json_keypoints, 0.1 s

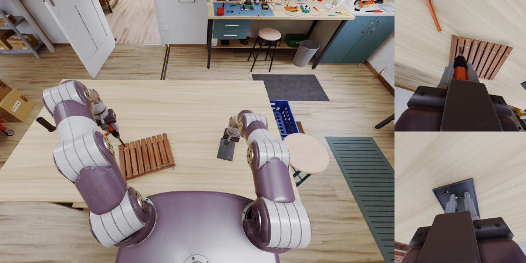R 544 -189 782, 0 0 -100, -32 -95 0, 20. L 486 449 997, -1 -1 -100, 33 -94 0, 31. Base. Camera 15 4 1709, 55 1 -83, 2 -100 0
{"right": {"points": [544.2, -189.1, 902.1, 550.8, -169.9, 782.1, 537.9, -208.1, 782.1]}, "left": {"points": [487.5, 449.2, 1117.4, 494.2, 424.7, 997.5, 477.3, 472.5, 997.4]}, "base": [0.0, 0.0, 0.000]}

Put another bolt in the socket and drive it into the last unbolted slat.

{"right": {"points": [542.5, -187.8, 896.2, 548.1, -170.5, 776.3, 536.7, -204.2, 776.1]}, "left": {"points": [487.5, 449.0, 1118.5, 489.2, 438.9, 998.5, 482.5, 457.8, 998.5]}, "base": [0.1, -0.1, 0.000]}
